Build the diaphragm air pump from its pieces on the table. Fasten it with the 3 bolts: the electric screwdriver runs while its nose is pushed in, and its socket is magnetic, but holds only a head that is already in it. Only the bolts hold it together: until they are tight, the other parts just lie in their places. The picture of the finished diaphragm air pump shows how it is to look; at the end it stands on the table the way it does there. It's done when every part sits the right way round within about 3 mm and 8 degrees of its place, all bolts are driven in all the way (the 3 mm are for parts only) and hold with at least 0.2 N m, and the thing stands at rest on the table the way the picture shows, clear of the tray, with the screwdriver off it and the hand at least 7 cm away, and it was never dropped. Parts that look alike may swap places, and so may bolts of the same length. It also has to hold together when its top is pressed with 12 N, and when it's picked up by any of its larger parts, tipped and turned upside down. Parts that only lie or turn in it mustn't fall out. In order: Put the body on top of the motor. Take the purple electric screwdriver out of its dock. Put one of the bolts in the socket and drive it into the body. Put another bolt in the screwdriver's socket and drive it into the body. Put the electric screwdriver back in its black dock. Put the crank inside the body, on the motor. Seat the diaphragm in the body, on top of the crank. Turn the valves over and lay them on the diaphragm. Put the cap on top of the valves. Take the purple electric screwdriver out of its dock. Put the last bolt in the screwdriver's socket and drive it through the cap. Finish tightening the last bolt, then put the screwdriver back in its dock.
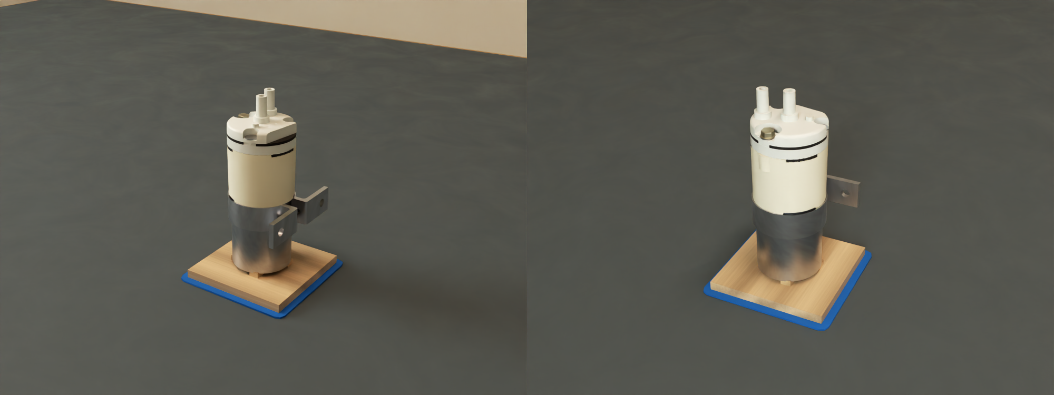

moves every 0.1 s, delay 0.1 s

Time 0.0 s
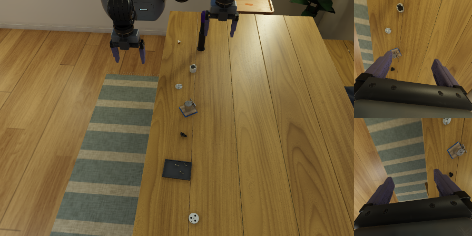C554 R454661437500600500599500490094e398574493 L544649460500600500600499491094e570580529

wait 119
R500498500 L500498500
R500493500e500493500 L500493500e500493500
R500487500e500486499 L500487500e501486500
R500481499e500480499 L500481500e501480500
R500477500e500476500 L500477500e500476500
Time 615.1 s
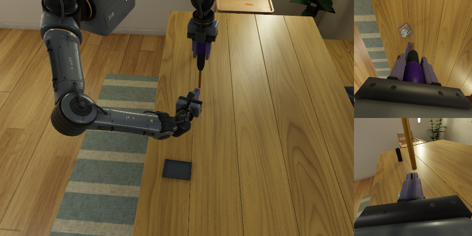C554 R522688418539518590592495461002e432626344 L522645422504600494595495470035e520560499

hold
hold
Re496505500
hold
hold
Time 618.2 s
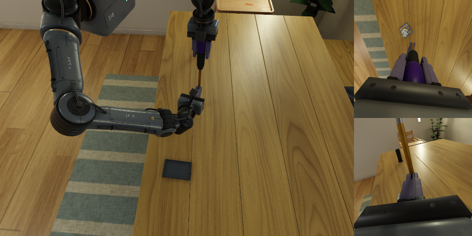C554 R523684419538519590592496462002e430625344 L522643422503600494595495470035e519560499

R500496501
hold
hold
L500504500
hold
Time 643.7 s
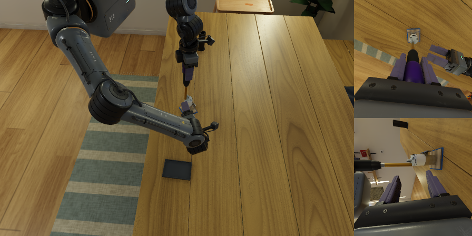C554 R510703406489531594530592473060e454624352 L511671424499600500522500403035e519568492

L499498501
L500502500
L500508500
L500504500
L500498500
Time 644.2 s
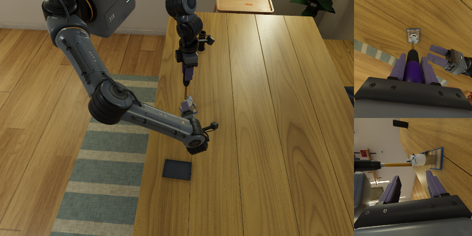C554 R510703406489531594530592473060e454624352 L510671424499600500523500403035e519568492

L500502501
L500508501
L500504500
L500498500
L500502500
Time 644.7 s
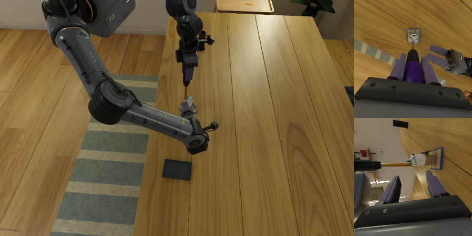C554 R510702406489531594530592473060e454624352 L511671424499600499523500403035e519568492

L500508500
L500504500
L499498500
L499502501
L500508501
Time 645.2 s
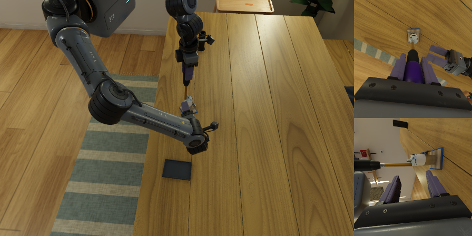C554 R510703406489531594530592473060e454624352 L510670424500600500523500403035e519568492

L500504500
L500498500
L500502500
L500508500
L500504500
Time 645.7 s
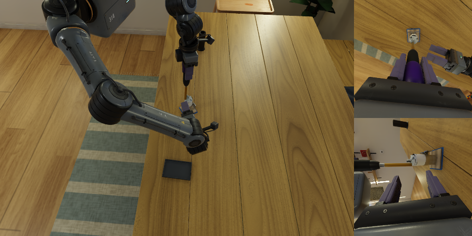C554 R510703406489531595530592473060e454624352 L510671424500600499522500403035e519568492

L500498501
L500502501
L500508500
L500504500
L500498500
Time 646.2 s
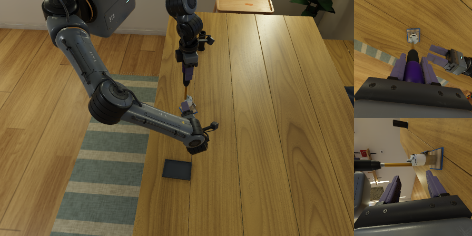C554 R510703406489531594530592473060e454624352 L511671424499600499523500403035e519568492

L500502501
L500508501
L500504500
L500498500
L500502500
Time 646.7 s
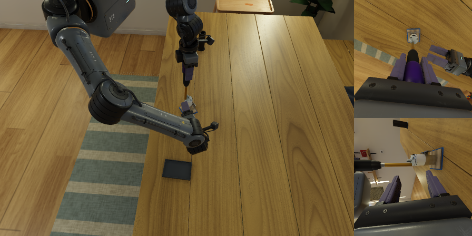C554 R510703406489531594530592473060e454624352 L511671424499600499523500403035e519568492

L500508501
L500504500
L500498500
L500502501
L500508501
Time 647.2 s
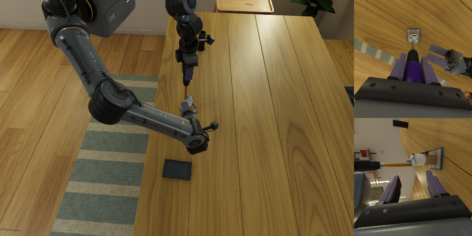C554 R510703406489531594530592473060e454624352 L510670424500600500523500403035e519568492

L500504500
L500498500
L500502501
L500508501
L500504500
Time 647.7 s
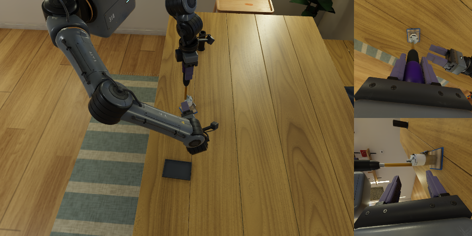C554 R510703406489531594530592473060e454624352 L510671425500600499522499403035e519568492

L500498500
L500502500
L500508501
L500504500
L500498500
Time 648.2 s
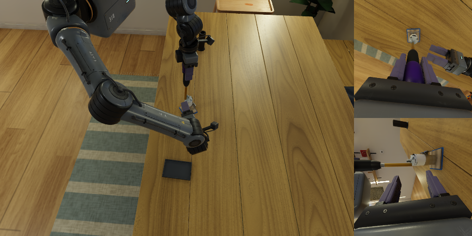C554 R510703406489531594530592473060e454624352 L510671424500600499523500403035e520569492

L500501501
L500508501
L500504500
L500498500
L500502500
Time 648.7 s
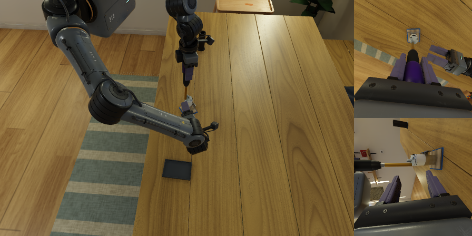C554 R510703406489531594530592473060e454624352 L510671424500600499523500403035e520569492

L500508500
L500504500
L500498501
L500502501
L500508500
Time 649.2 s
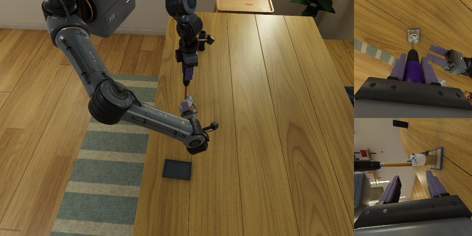C554 R510703406489531594530592473060e454624352 L510670424500600499523500403035e520569492

L500504500
L500498500
L500502501
L500508500
L500504500
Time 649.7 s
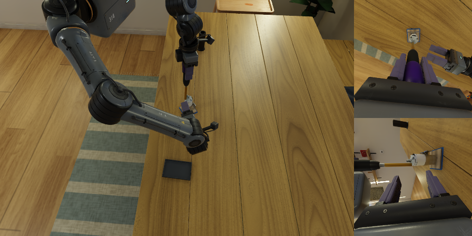C554 R510703406489531594530592473060e454624352 L510671425500600499523499403035e520569492

L500498500
L500501501
L500508500
L500504500
L500498500
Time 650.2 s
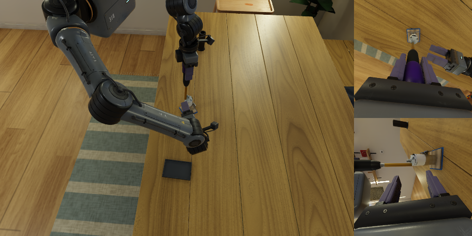C554 R510703406489531594530592473060e454624352 L511671424499600499523499403035e520570492

L500502501
L500508500
L500504500
L499498500
L500502501
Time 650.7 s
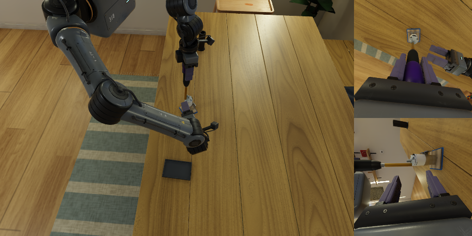C554 R510703406489531594530592473060e454624352 L511671424499600500523500403035e520570492

L500508500
L500504500
L500498500
L500501501
L500508501
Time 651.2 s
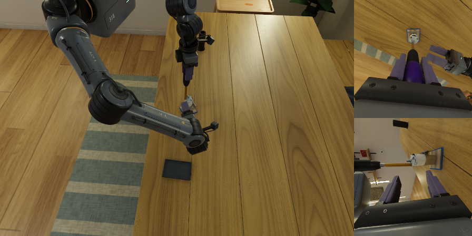C554 R510703406489531594530592473060e454624352 L510670424500600500523500403035e520569492

L500504500
L500497500
L499497500
hold
hold
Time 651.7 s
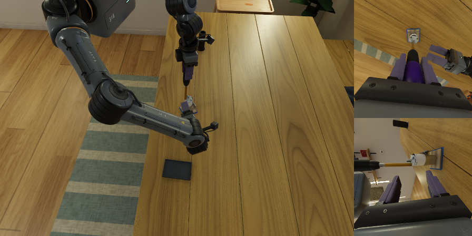C554 R510703406489531595530592473060e454624352 L510670425500600499522499403035e520569493

hold
Le536584506
hold
hold
L504500502
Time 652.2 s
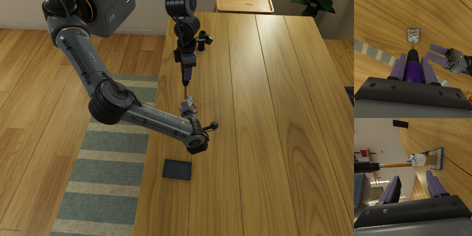C554 R510703406489531594530592473060e454624352 L509670424501600500522500402035e527587492

hold
hold
hold
hold
hold
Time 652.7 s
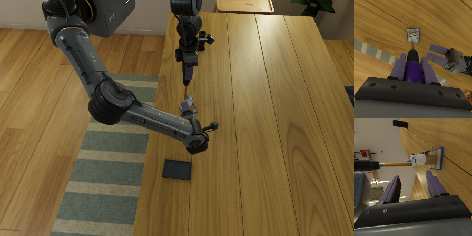C554 R510703406489531594530592473060e454624352 L510670425499600499522499402035e529590494

hold
hold
hold
hold
hold
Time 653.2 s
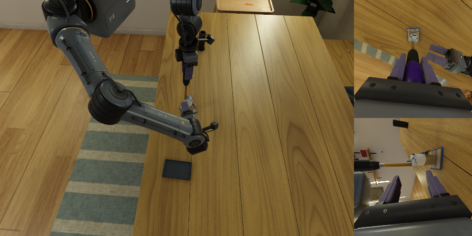C554 R510703406489531594530592473060e454624352 L510670425499600499522499402035e529590494

hold
hold
hold
hold
hold
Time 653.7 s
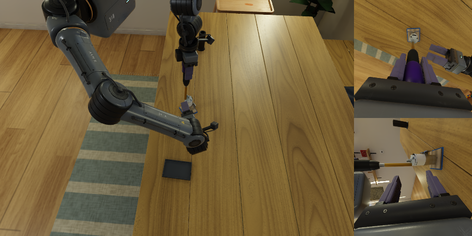C554 R510703406489531594530592473060e454624352 L510670425499600499522499402035e529590494

hold
hold
hold
hold
hold
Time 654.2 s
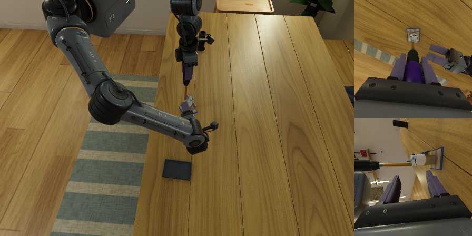C554 R510703406489531594530592473060e454624352 L510670425499600499522499402035e529590494

hold
hold
hold
hold
hold
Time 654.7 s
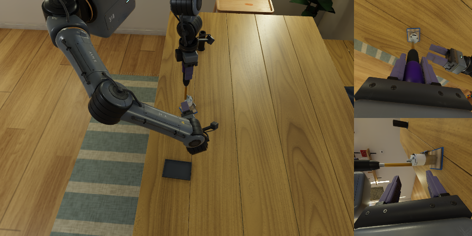C554 R510703406489531594530592473060e454624352 L510670425499600499522499402035e529590494

hold
hold
hold
hold
hold
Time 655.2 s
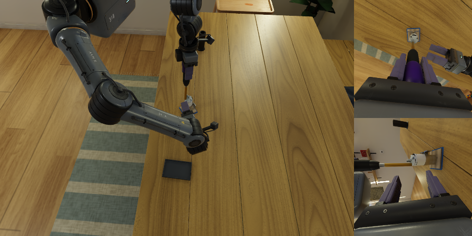C554 R510703406489531594530592473060e454624352 L510670425499600499522499402035e529590494

hold
hold
hold
hold
hold
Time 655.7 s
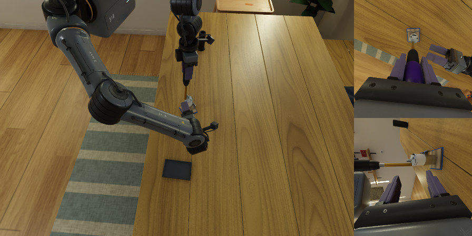C554 R510703406489531594530592473060e454624352 L510670425499600499522499402035e529590494

hold
hold
hold
hold
hold
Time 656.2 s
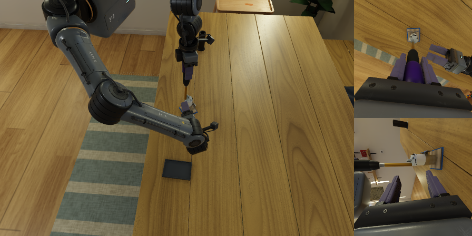C554 R510703406489531594530592473060e454624352 L510670425499600499522499402035e529590494

hold
hold
hold
hold
hold
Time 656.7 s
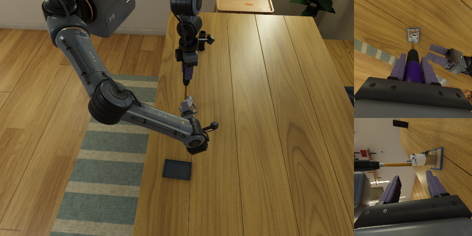C554 R510703406489531594530592473060e454624352 L510670425499600499522499402035e529590494

hold
hold
hold
hold
L501502500
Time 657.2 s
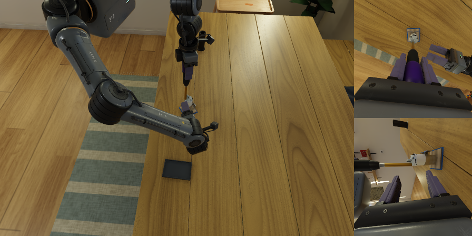C554 R510703406489531594530592473060e454624352 L510670425499600499522499402035e529590494

L501506500
L500508500
L500501500
L500498500
L501504501
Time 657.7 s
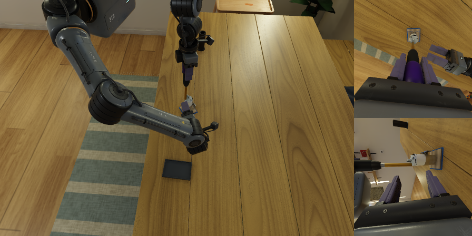C554 R510703406489531594530592473060e454624352 L510671424499600499523500403035e529591494

L501507501
L501501500
L500498500
L500505500
L500507500
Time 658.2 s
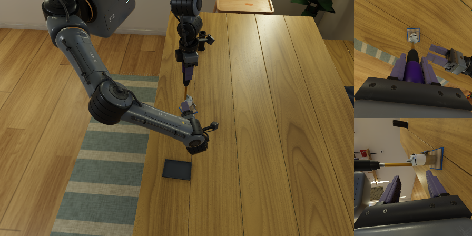C554 R510703406489531594530592473060e454624352 L510670424499600499522499403035e529591494

L501500500
L501498501
L500505501
L500508500
L500500500
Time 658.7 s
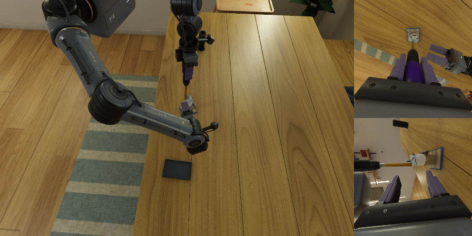C554 R510703406489531594530592473060e454624352 L510671425499600499522499403035e529591494

L500498500
L501505501
L501507500
L500500500
L500498500
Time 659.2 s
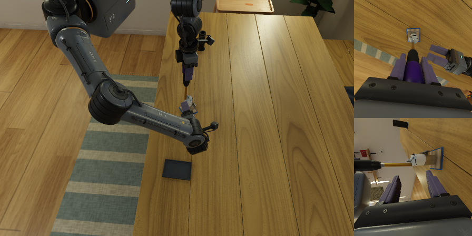C554 R510703406489531594530592473060e454624352 L510671424499600499523499403035e529591494

L500505501
L501507500
L501501500
L500498500
L500504501
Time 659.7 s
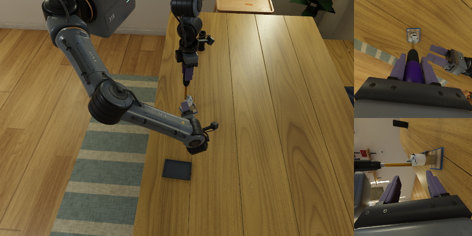C554 R510703406489531594530592473060e454624352 L510671424499600499523500403035e529591494

L500507500
L501501500
L500498500
L500504501
L500507500
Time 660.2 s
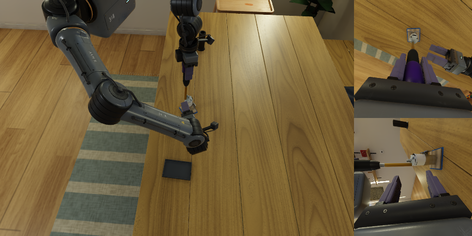C554 R510703406489531594530592473060e454624352 L510670424499600499523499403035e529591494

L501501500
L501498500
L500505501
L500507500
L500500500
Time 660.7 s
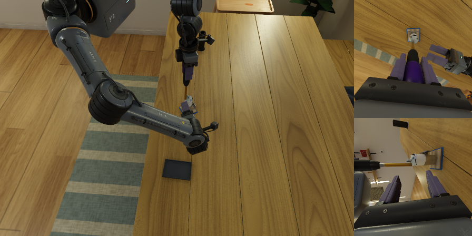C554 R510703406489531594530592473060e454624352 L510671425499600499522499403035e529591494

L500498500
L500505500
L501507500
L501500500
L500498501
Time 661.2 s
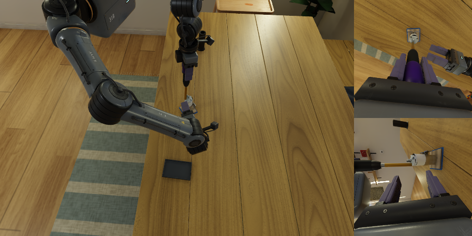C554 R510703406489531594530592473060e454624352 L510671424499600499523500403035e529591494

L500505501
L500507500
L501500500
L500499500
L500505500
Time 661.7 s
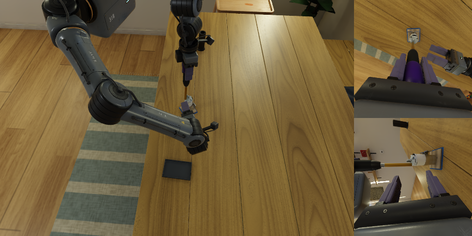C554 R510703406489531594530592473060e454624352 L510671424499600499523499403035e529591494

L500507500
L500500500
L500498500
L500505500
L501507500
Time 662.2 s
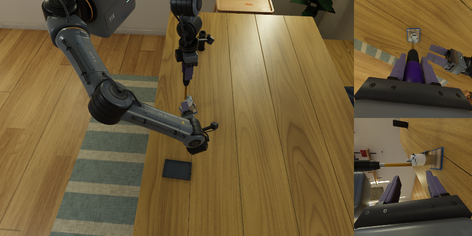C554 R510703406489531594530592473060e454624352 L510670424499600499523499403035e529591494

L501500500
L500498501
L500505501
L500507500
L500500500
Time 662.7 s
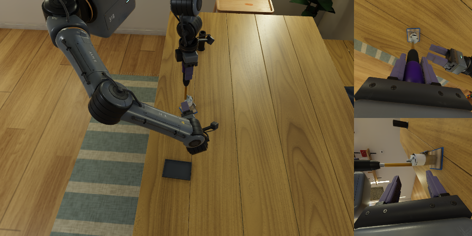C554 R510703406489531594530592473060e454624352 L510671425499600499522499403035e529592494

L500499500
L500505500
L500507500
L500500500
L500498500
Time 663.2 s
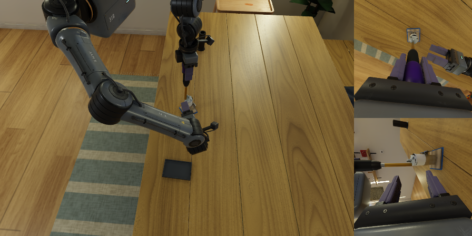C554 R510703406489531594530592473060e454624352 L510671424499600499523499403035e529592494

L500505500
L501507500
L501500500
L500498500
L500505500
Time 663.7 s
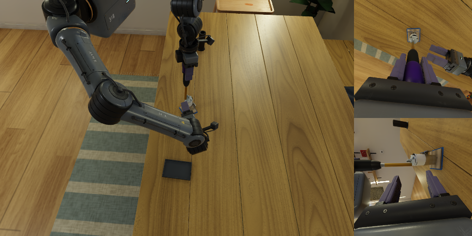C554 R510703406489531594530592473060e454624352 L510671424499600499523500403035e529592494

L500507500
L500500500
L500499500
L500505500
L500507500
